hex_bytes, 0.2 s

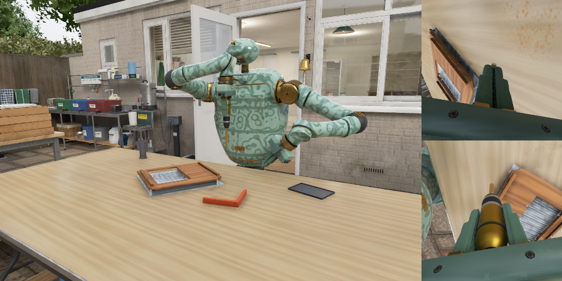R 66 123 1263, 0 100 1, -42 1 -91, 30. L 226 332 1195, -57 71 41, 37 67 -64, 2. Base. Camera 1182, 0 19 98, 100 2 0

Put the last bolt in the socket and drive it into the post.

8AF7F4820800800800D6F7997608939067C850FFF2800800800
